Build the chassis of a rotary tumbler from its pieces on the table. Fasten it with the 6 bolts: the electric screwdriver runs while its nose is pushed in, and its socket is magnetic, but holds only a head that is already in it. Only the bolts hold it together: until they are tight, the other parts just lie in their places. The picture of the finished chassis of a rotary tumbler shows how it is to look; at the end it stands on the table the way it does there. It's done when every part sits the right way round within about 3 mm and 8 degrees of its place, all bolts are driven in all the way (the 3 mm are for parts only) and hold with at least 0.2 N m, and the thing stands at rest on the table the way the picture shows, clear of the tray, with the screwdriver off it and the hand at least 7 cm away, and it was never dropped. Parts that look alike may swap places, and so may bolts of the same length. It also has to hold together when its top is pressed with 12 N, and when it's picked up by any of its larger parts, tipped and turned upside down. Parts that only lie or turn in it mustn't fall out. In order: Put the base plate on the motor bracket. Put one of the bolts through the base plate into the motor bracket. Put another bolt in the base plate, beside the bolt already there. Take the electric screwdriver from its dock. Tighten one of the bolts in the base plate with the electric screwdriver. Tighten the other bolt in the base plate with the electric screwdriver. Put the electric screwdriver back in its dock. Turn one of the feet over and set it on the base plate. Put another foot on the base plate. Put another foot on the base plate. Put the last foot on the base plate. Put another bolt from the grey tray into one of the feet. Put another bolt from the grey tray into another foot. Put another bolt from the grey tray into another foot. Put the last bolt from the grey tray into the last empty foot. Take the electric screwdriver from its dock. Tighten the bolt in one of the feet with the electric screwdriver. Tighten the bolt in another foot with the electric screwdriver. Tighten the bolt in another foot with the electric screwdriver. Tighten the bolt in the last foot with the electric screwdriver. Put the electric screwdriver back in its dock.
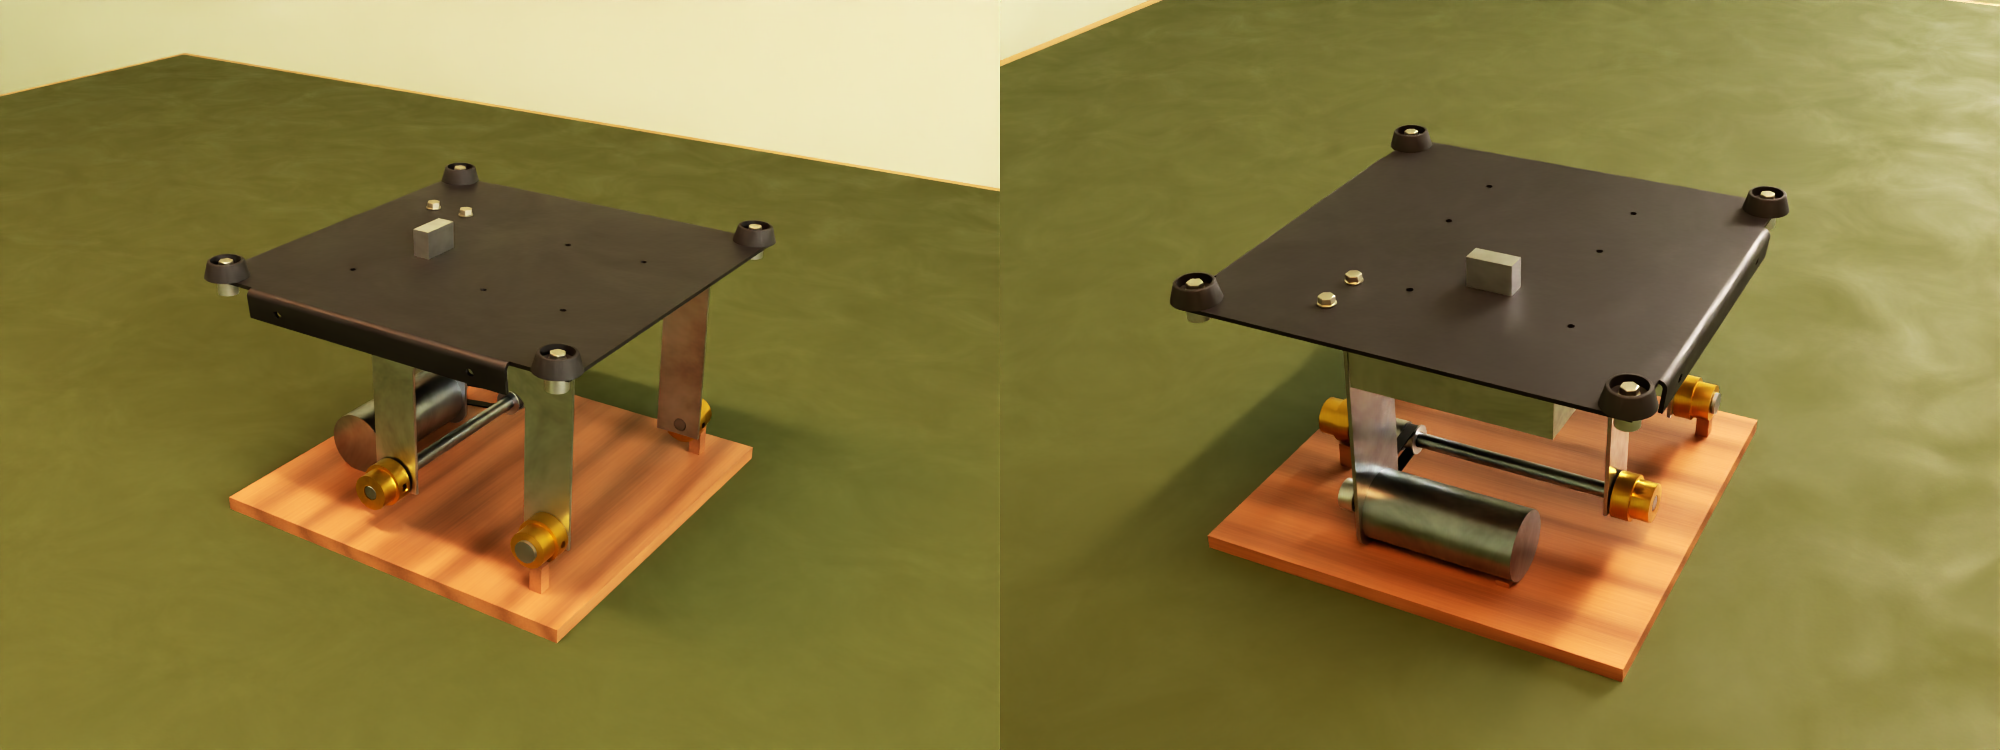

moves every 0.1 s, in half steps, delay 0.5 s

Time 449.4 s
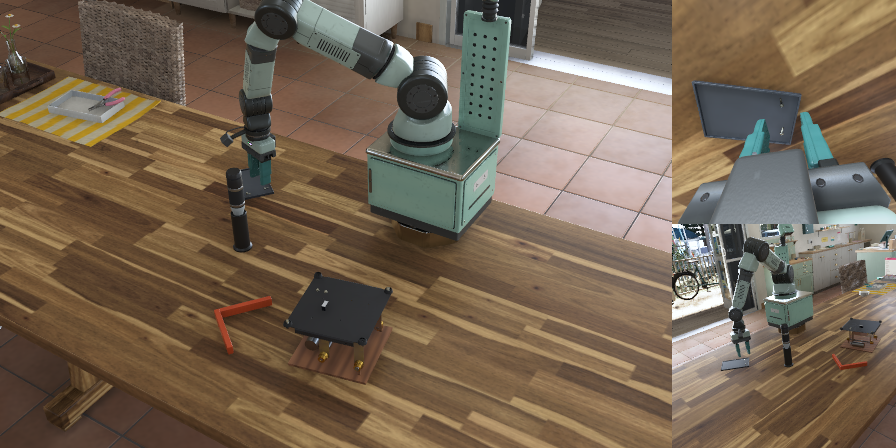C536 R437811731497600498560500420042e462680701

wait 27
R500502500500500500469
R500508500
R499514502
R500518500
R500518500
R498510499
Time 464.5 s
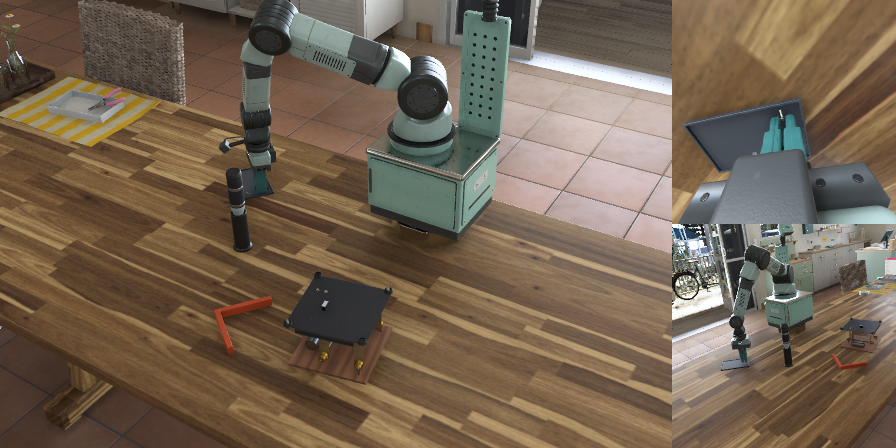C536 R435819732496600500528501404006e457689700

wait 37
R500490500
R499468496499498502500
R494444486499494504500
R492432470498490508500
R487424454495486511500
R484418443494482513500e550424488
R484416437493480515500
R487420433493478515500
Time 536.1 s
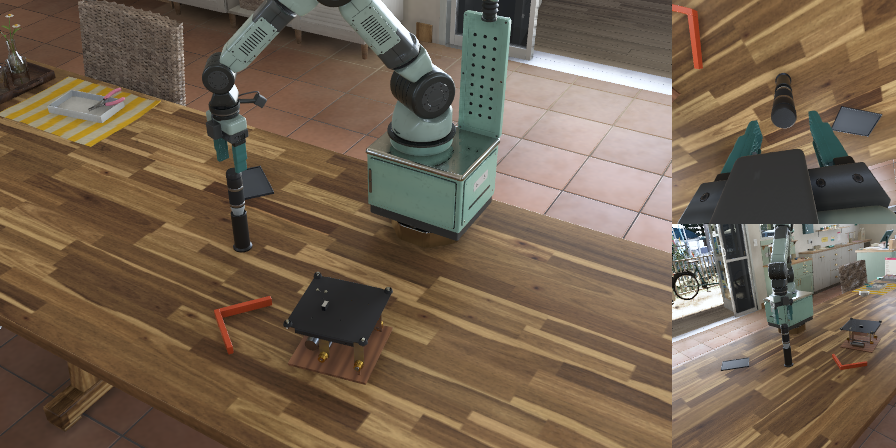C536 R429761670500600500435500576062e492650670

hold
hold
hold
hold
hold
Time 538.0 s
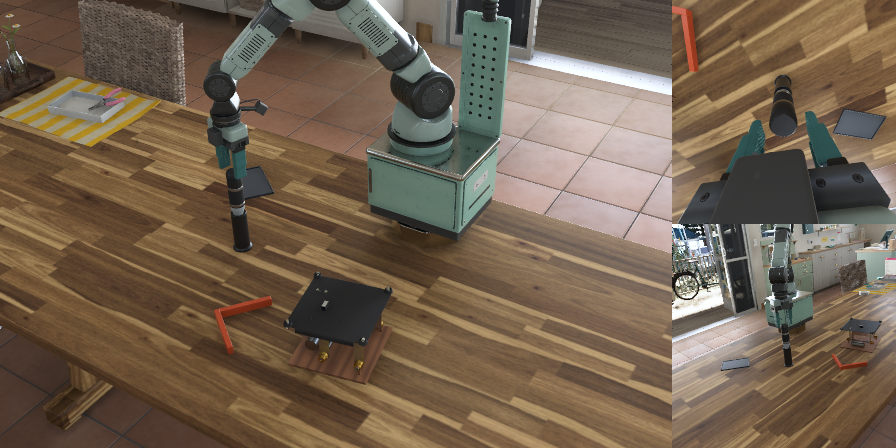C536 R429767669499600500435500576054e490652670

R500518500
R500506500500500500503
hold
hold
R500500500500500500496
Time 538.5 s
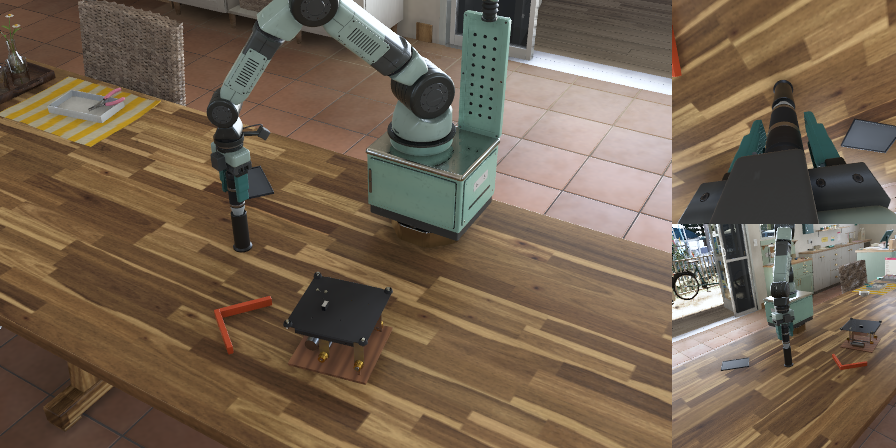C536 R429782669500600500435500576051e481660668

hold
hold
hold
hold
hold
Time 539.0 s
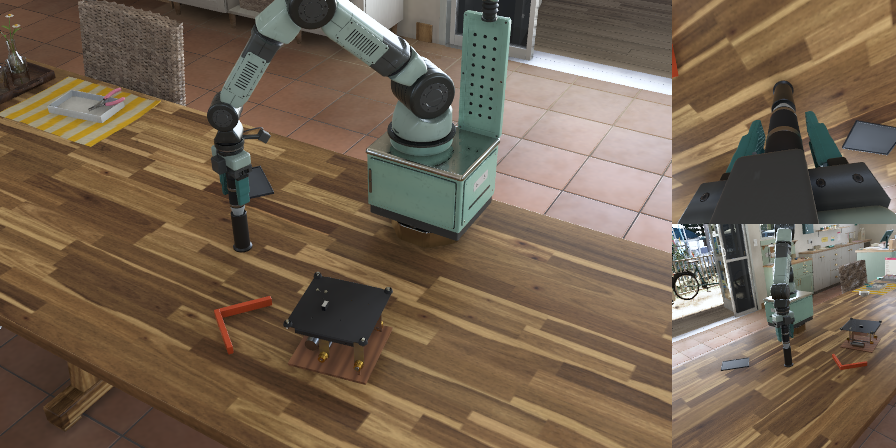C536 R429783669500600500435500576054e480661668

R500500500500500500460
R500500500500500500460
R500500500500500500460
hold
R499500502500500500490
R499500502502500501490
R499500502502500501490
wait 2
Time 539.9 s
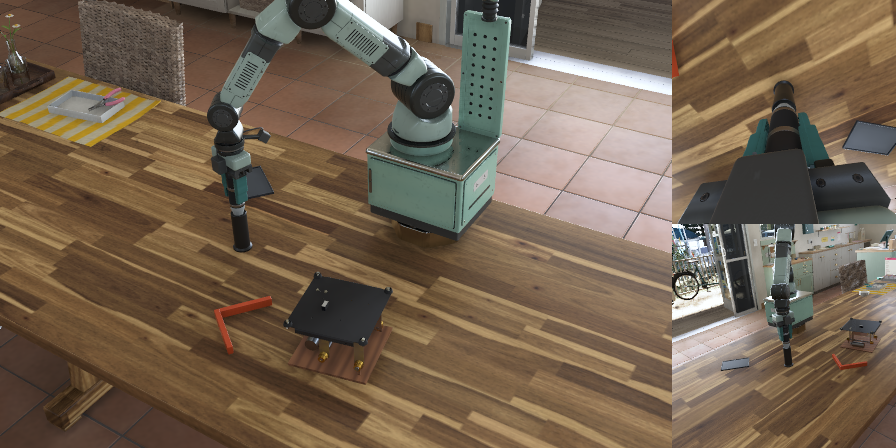C536 R429784669500600500435500576037e480661668

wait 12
R499498502
R498488501
R498474501
R498454499e526478496
R500438500
R498424499
R498414499
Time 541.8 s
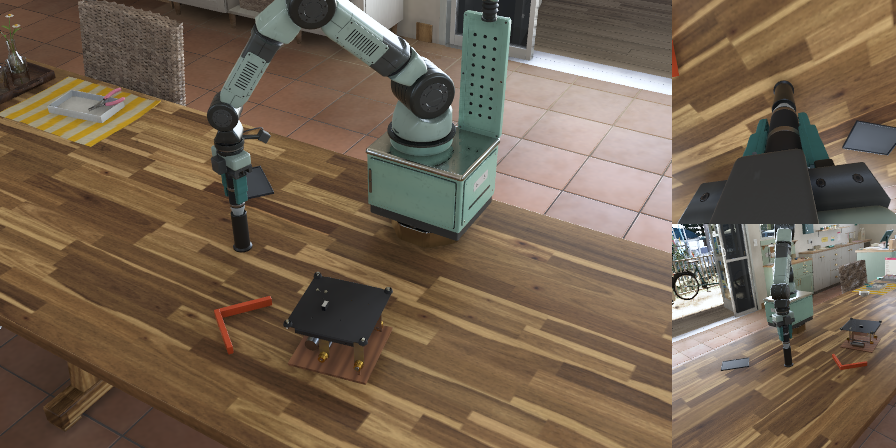C536 R429784669500600500435500576037e480661668

R499412498
R499410496
R503414482500494500500
R509420463500484500500
R517444436500474500500
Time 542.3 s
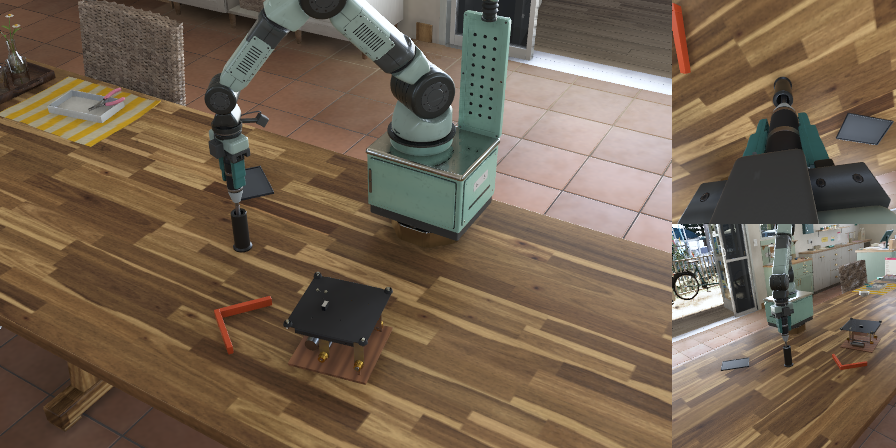C536 R428770669500600500435500576037e487655668

R525470411500464500500
R527492399500458500500
R528498394498458499500
R529500392498458499500
R527500397500460500500
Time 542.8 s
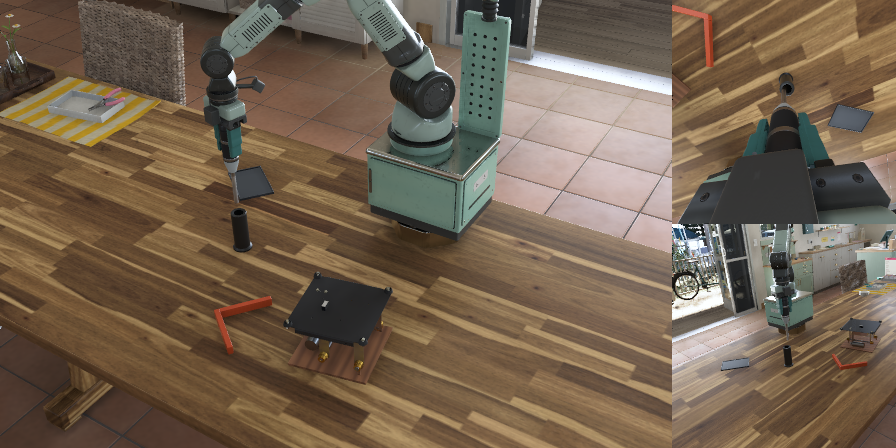C536 R429748665500600500431500572037e499646671

R528498396500460500500
R528496400500462500500
R529498398500462500500
R530500394498462499500
R533502397498464499500
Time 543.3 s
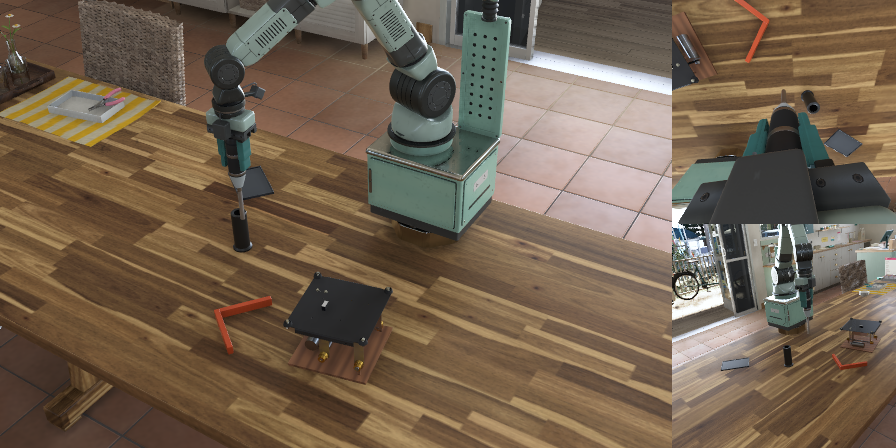C536 R436744639500600500409500543037e503646664

R536504402500466500500
R539504401500466500500
R541502400500466500500
R542498398499468502500
R546496399500470500500
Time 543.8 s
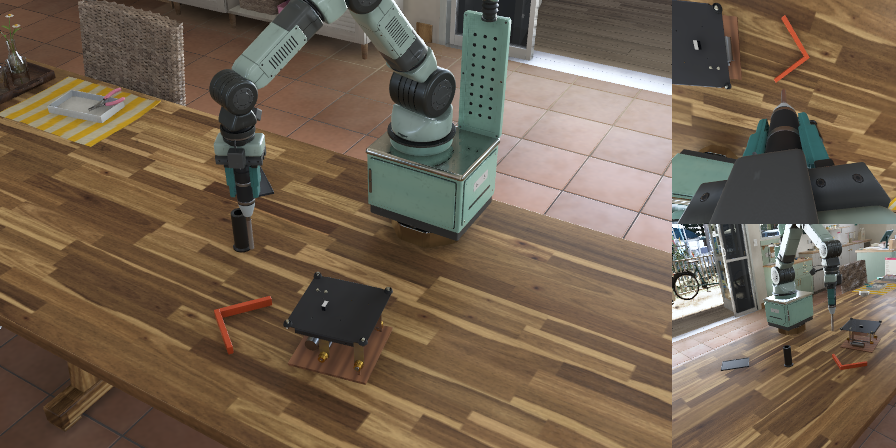C536 R444744610500600500400500506037e503650654

R547498408498472499500
R549500415498474499500
R539506434500478500500
R529516452500484500500
R516522474498490499500
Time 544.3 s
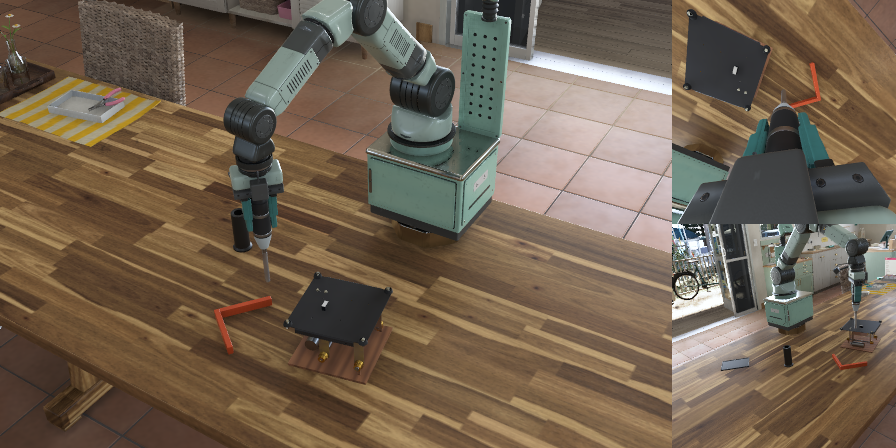C536 R454745583500600500403500475037e503658642

R507520490
R501512498
R500504500
hold
hold
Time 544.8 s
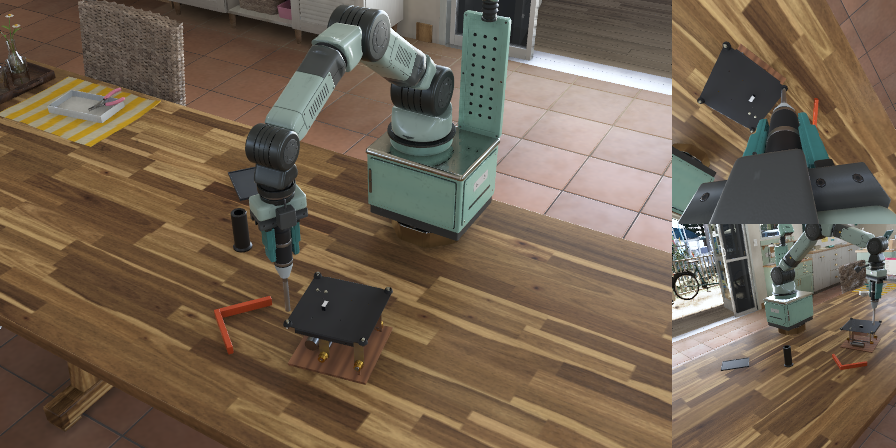C536 R465747563500600500411500454037e504666630

hold
hold
hold
hold
hold
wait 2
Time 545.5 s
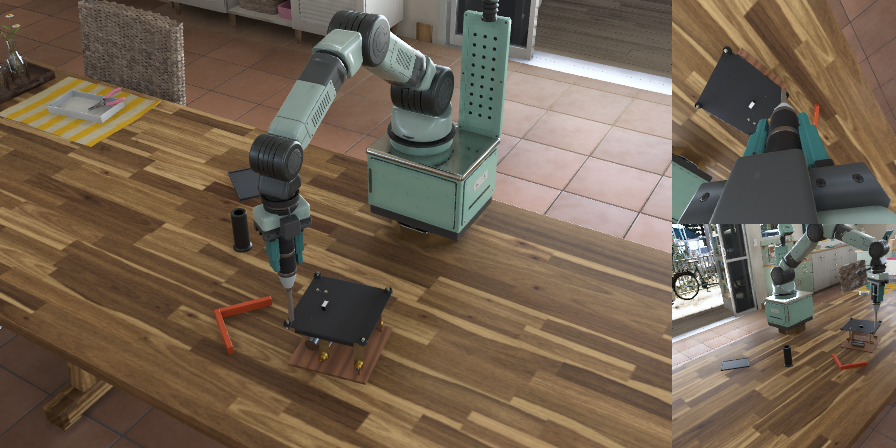C536 R466751561500600499412500453037e504668629

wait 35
R496498505498500499500e504496501
R490500514497500497500
R483502522494500494500
R479502527492500493500
R482504526492500493500
R487506521494500494500
R491506514
R494506506498500499500
R498506501
hold
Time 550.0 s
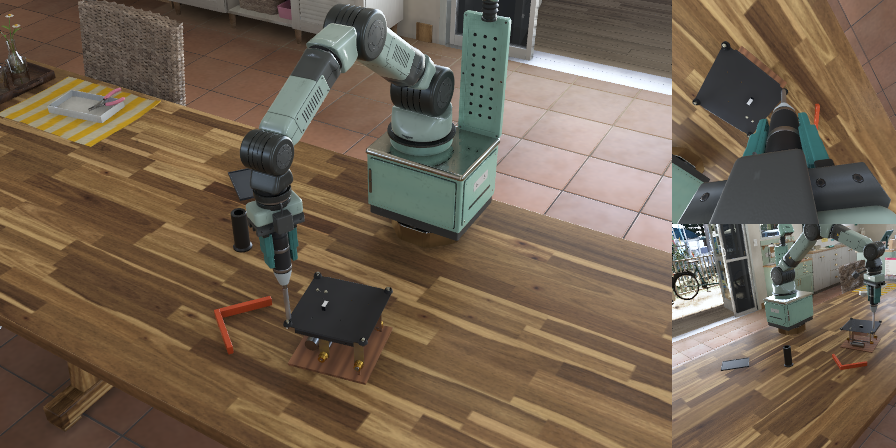C536 R463752565504600495412501453037e502665633

hold
hold
hold
hold
hold
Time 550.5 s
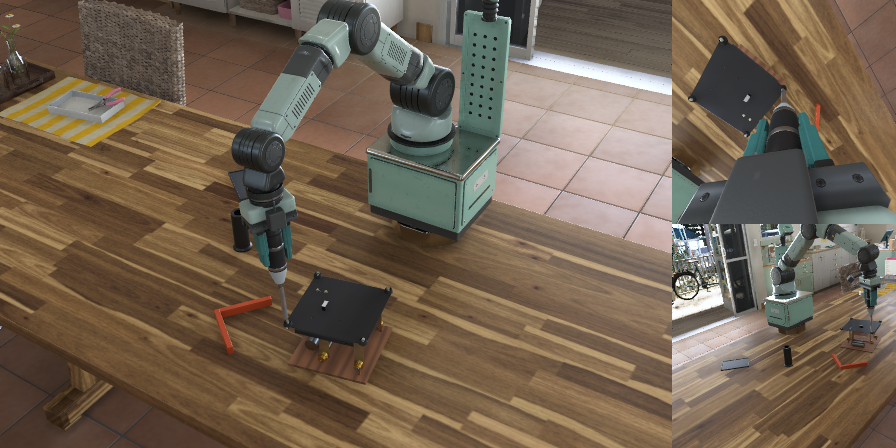C536 R461754569506599492412502453037e500664636

R502498499
R503500497
R503502497
R502504499
R502506501
R502506501
R500508500
R500510500
R500510500
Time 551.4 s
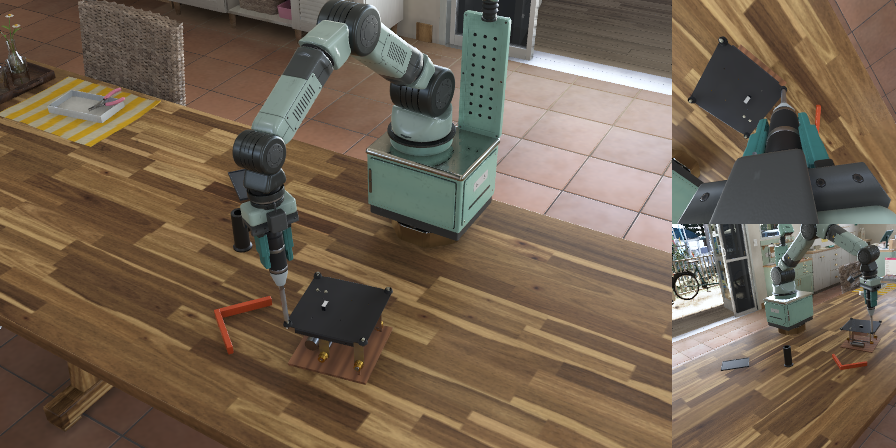C536 R461755568506599492412502453037e500665636

hold
hold
R500504500
hold
R501502498
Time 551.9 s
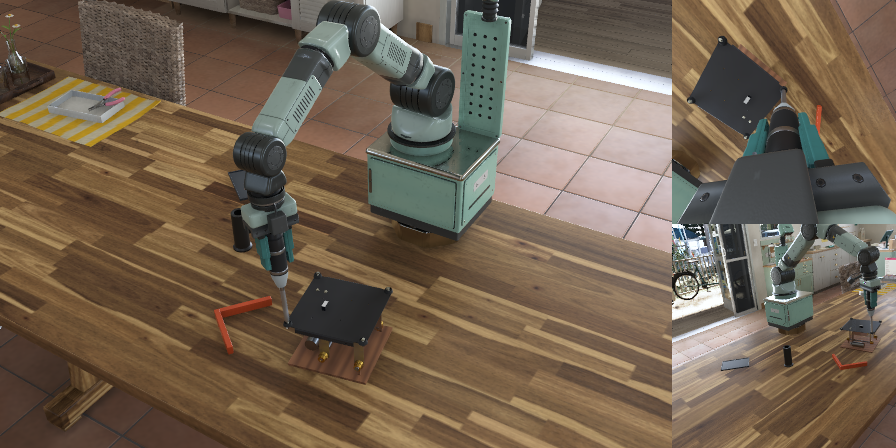C536 R462756568506599492412502453037e499665635

R503500497503500503500
R507500492505500504500
R509502490506500506500
R507502490508500507500
R507502492506500506500
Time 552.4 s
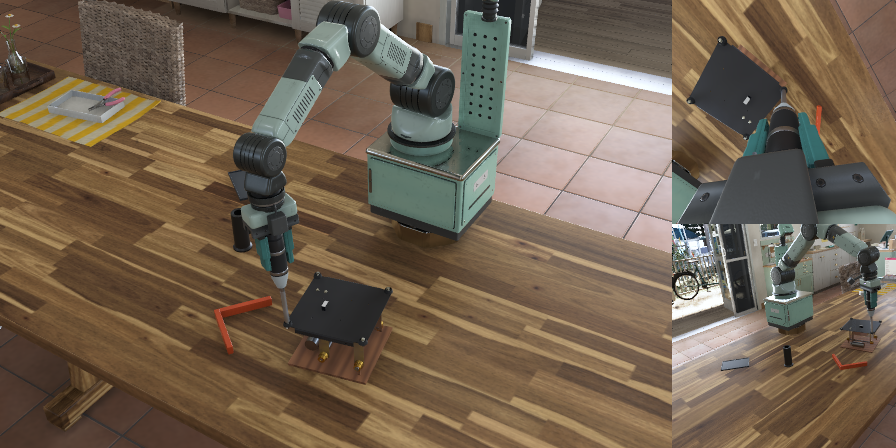C536 R462756568506599492412502453037e499665635

R504502495505500504500
R501502496503500503500
hold
hold
hold
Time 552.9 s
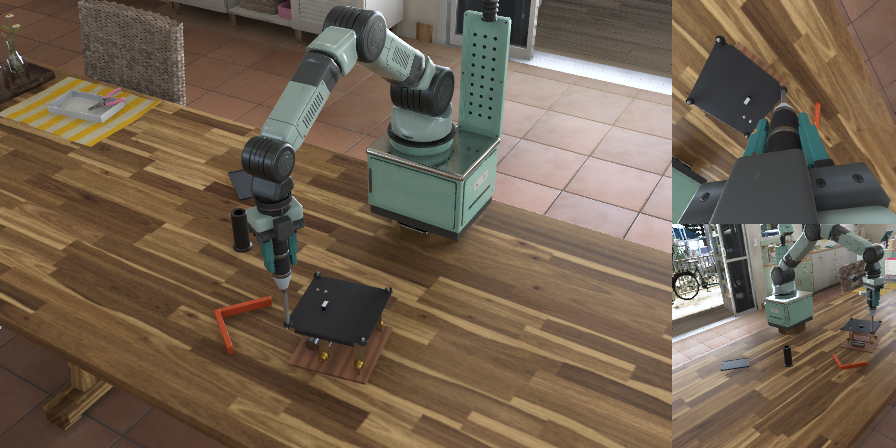C536 R463755566502600498412500453037e502666632

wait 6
R499506502
R499510502
hold
R498508499
hold
R500508500
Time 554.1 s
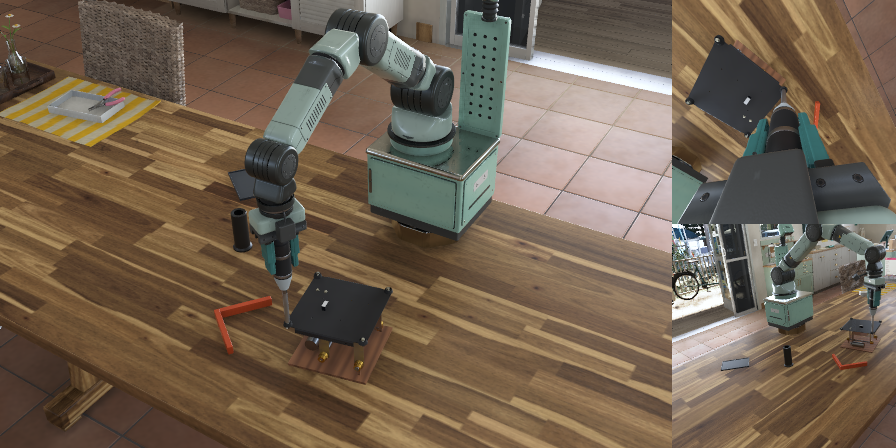C536 R464755565500600500412500453037e503667630

R499508502
R499508502
hold
R500510500
hold
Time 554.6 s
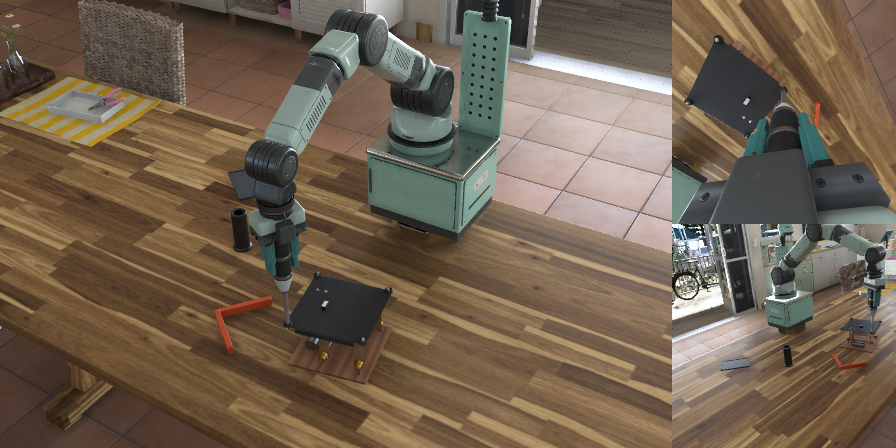C536 R464756565500600500412500453037e503668630

hold
hold
hold
hold
R498510501
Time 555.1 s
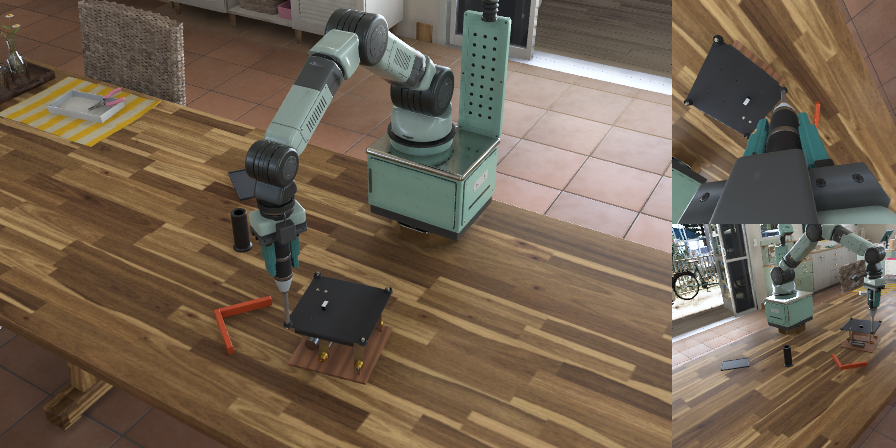C536 R464756565500600499412500453037e503667630

hold
hold
hold
R500510500
hold
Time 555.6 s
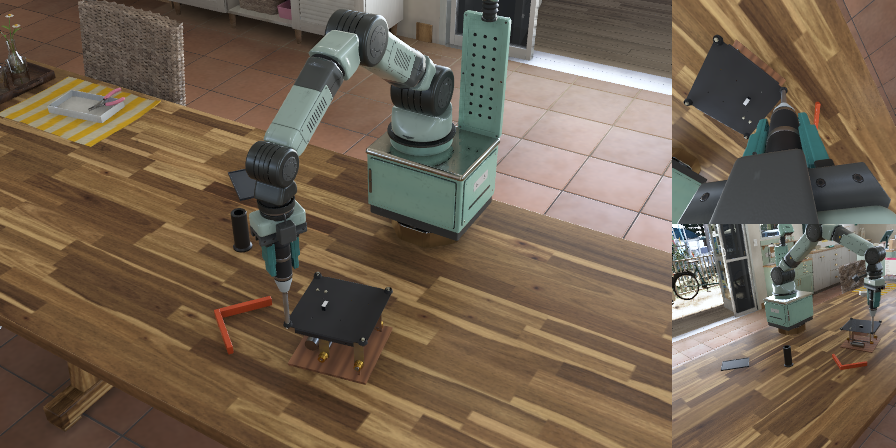C536 R464757565500600499412500453037e503668630

hold
hold
hold
R499510502
hold
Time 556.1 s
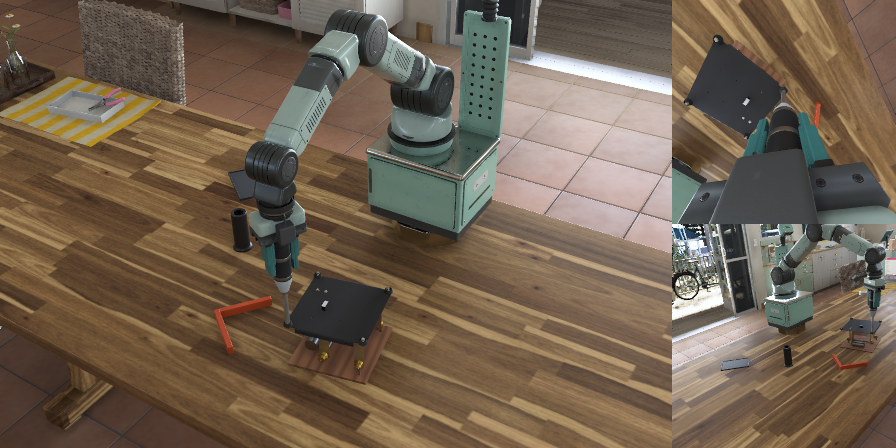C536 R464757565500600499412500453037e503668630

hold
hold
hold
hold
R500510500
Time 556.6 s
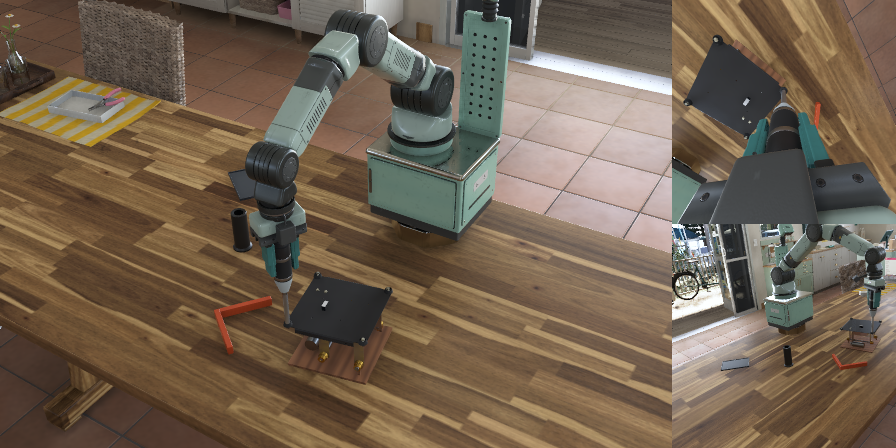C536 R464757565500600499412500453037e503668630

hold
hold
R498510501
hold
hold
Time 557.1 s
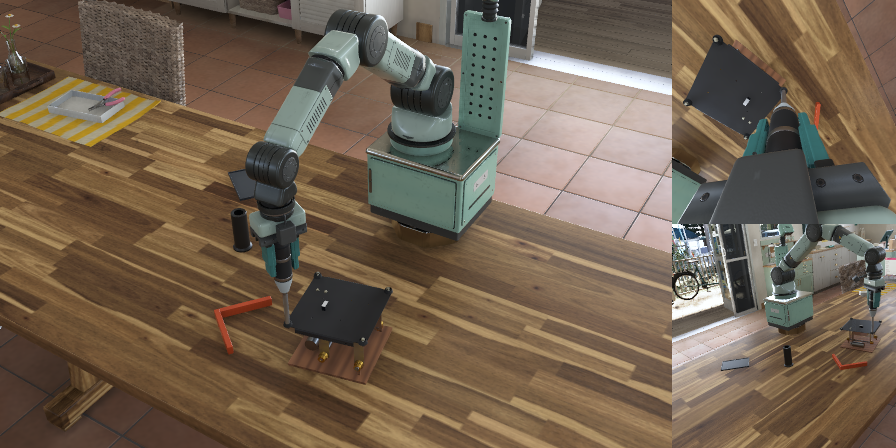C536 R464757565500600499412500453037e503668630

hold
hold
R500510500
hold
hold
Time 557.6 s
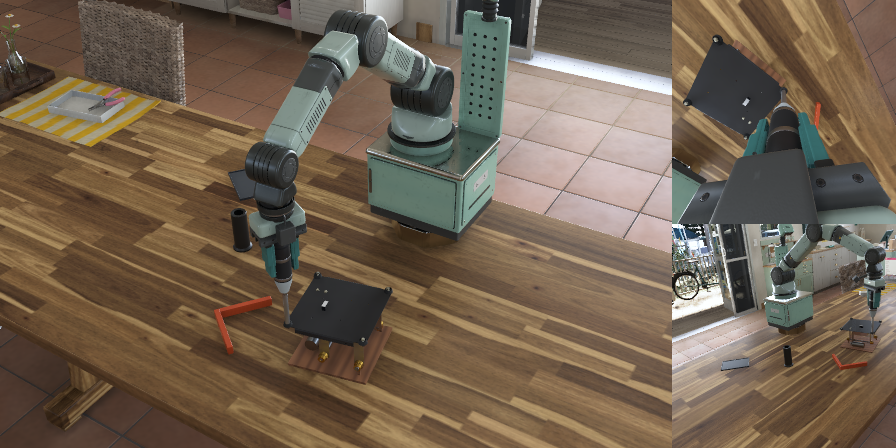C536 R464757565500600499412500453037e503668630

hold
hold
hold
hold
hold
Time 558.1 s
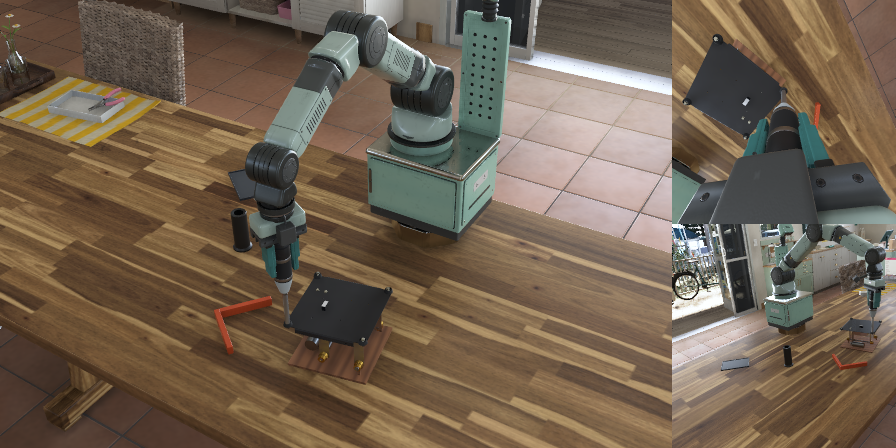C536 R464757565500600500412500452037e503668630

Re473504515
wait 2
R499506502
R499498502
R499486502
R502476501
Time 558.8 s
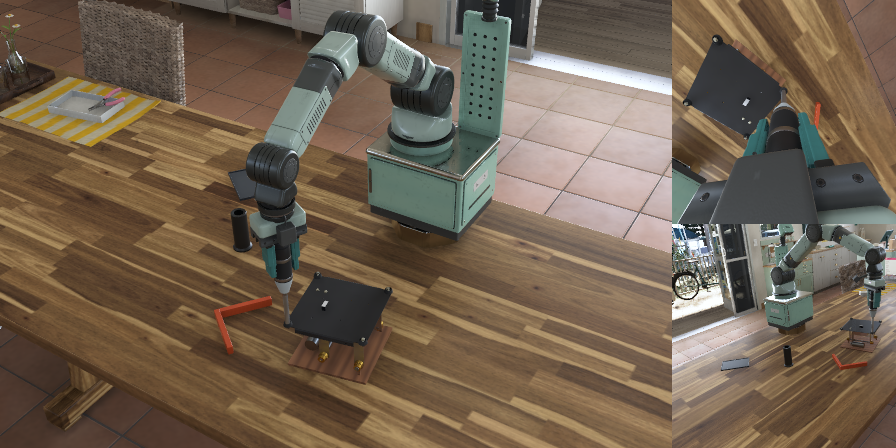C536 R464757565500600500412500453037e501668631

R515470492
R536468478
R556476467
R571484461
R582490458
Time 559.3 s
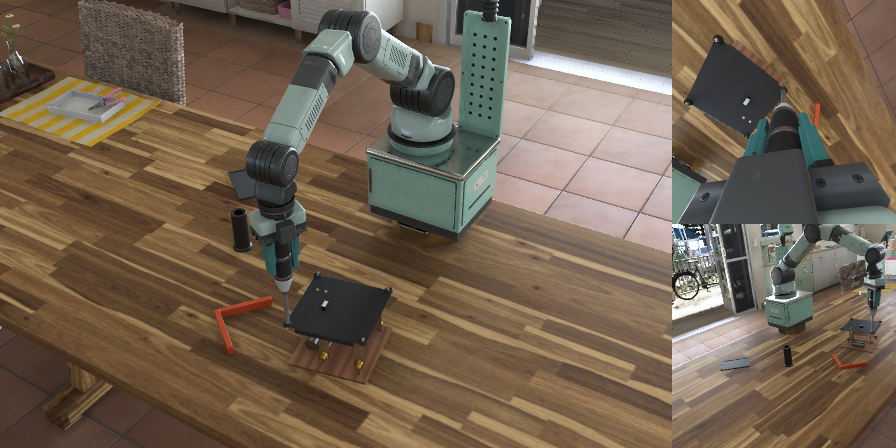C536 R464756565500600499412500453037e500667632

R589492460
R585494467
R577496473
R565498478
R553500483
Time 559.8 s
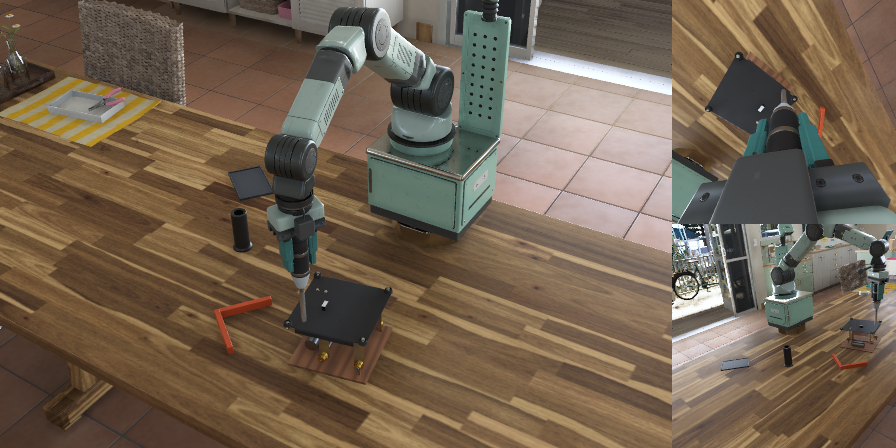C536 R475750559500600500412500453037e506666630

R535504490
R523508492
R512508495
hold
hold
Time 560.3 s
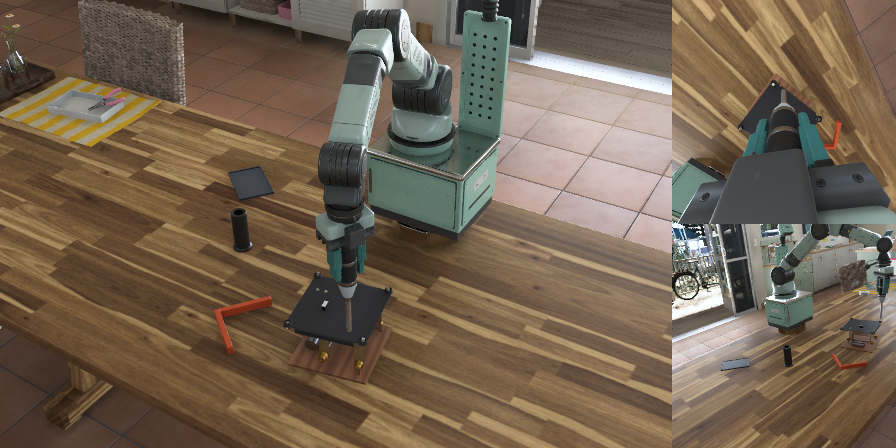C536 R497749550500600500412500453037e516665626

hold
hold
hold
hold
hold
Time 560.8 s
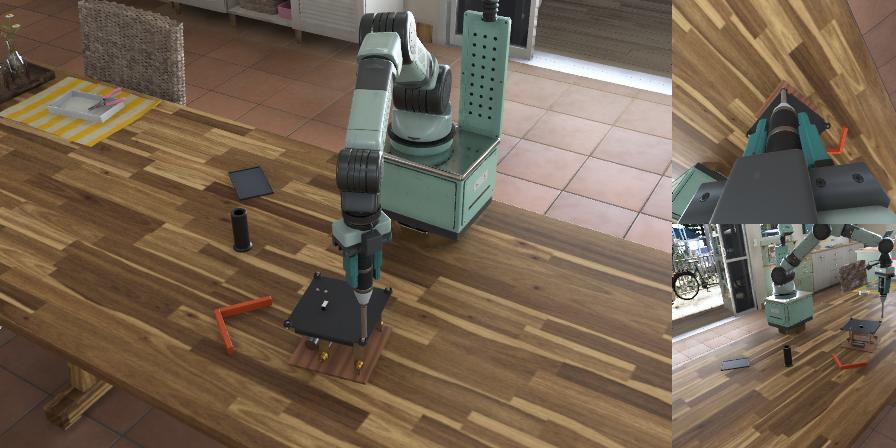C536 R502751548500600500412500453037e518666624

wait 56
R502498501
R508504500504500507500
R515512500510500516500
R513514500508500515500
R504512499504500507500
R499506502
hold
hold
hold
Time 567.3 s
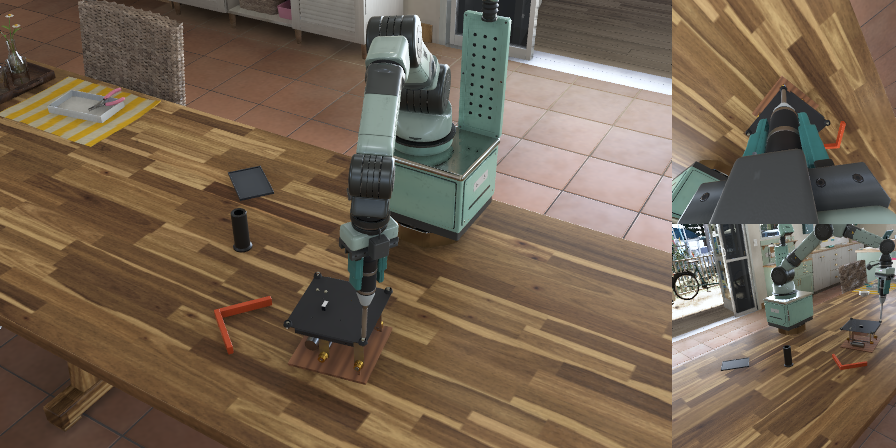C536 R504753549493600504412496452037e521667622

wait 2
R502498499
hold
R502500499
R502502501
R502502501
R502504501
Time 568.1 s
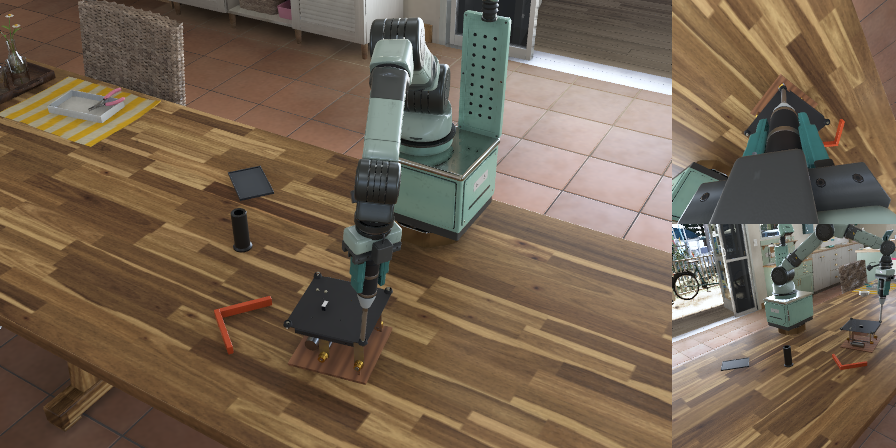C536 R505755549491599505412495452037e523668621

R500508500
R500510500
R499510502
hold
hold
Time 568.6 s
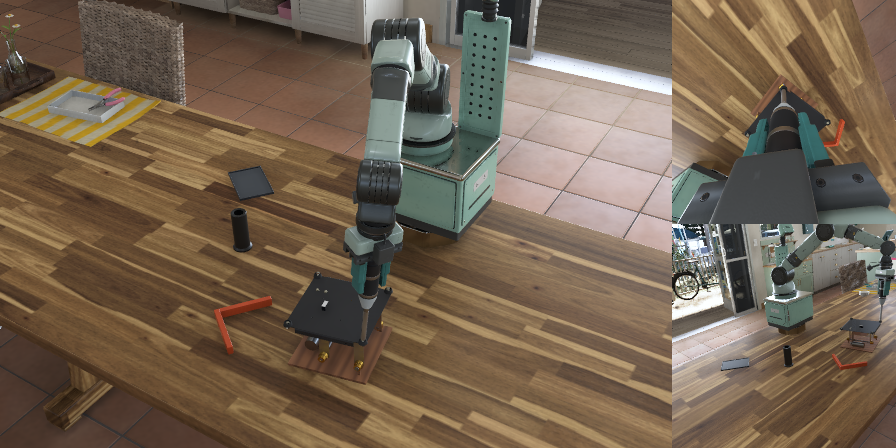C536 R505755549491599505412494452037e523668621

hold
hold
R502504501
R499502502499500498500
R494502505497500495500
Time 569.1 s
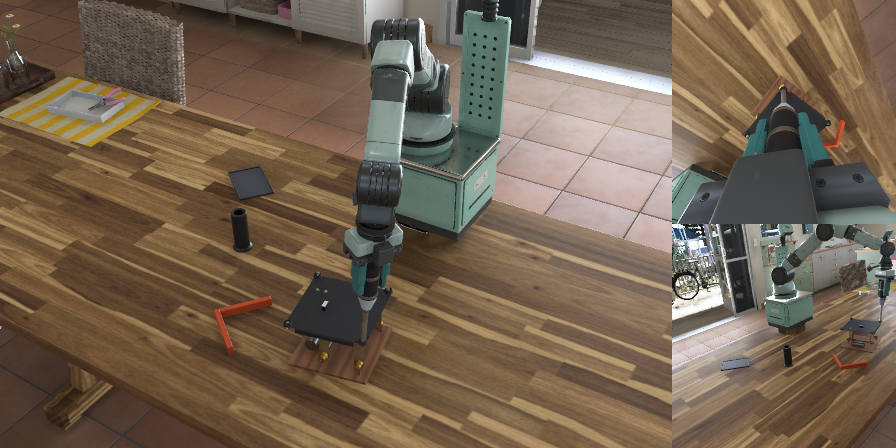C536 R505756549491599505412494452037e523668621

R490502505497500491500
R488504507495500490500
R487504509495500490500
R489502507496500493500
R492502506497500495500
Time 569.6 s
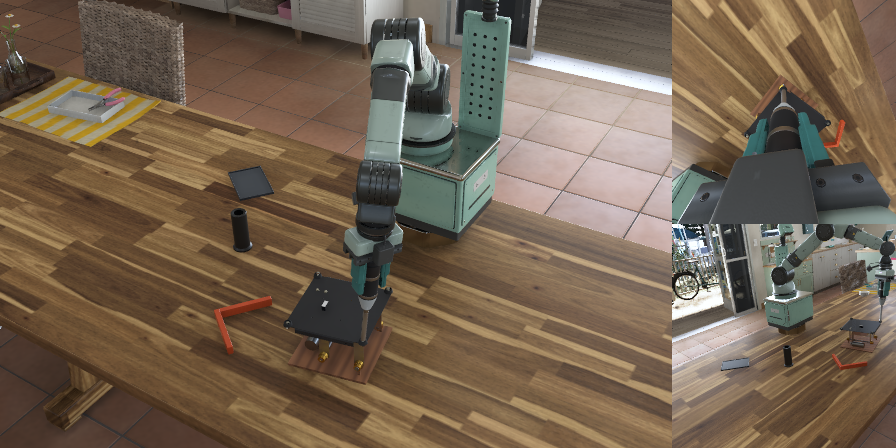C536 R505756549491600504412495452037e523668621

hold
hold
R499504502500500500500
hold
hold
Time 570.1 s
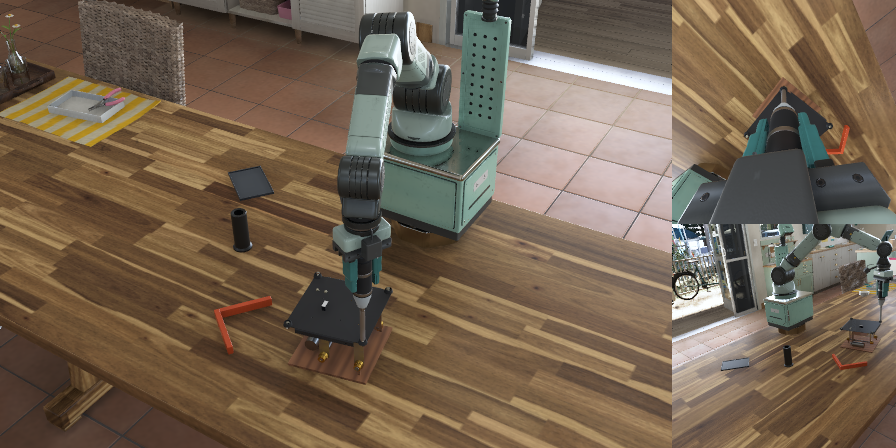C536 R502755550499600500412499452037e518666624

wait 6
R500506500
R500510500
R500512500
hold
hold
R499508502
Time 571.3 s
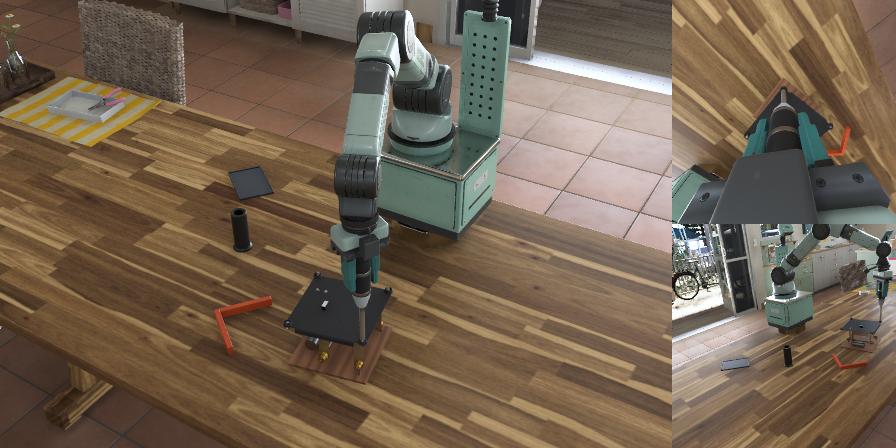C536 R501755551500600499412500453037e517666625

R499510502
hold
hold
hold
R500510500
